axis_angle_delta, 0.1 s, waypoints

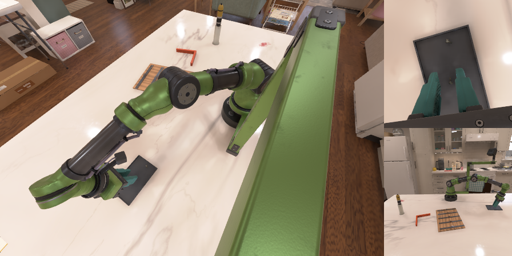R 246 465 36, -5 -34 -94, -99 17 0, 26. Camera 12 442 530, 24 -44 -87, -88 -48 0

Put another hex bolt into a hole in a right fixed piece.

position: 0.0 0.0 -0.2; rotation: 0.95 0.18 -0.25 0.2; gripper: 2.1
